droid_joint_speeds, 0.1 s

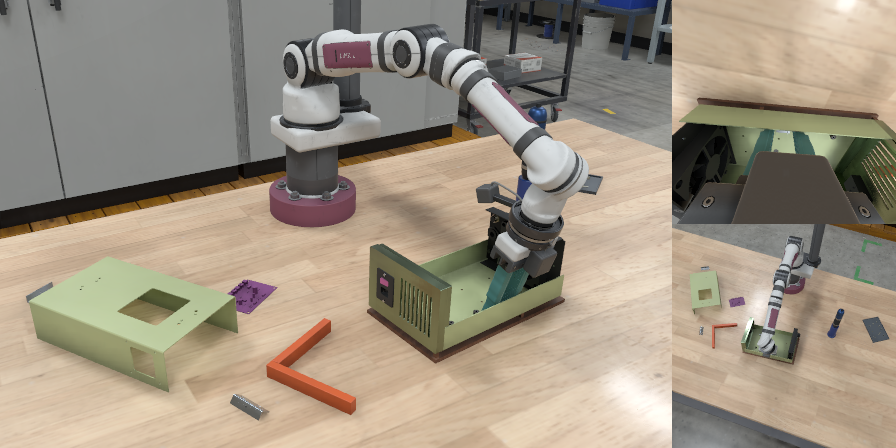R joints -6 70 46 -28 95 -29, 487 48 29, -28 -2 -96, 9 -100 0, 26. Camera 1120 -579 583, -78 44 -44, 49 87 0

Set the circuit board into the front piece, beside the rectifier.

[0.02, -0.23, 0.10, -0.07, 0.17, -0.05, 0.68]
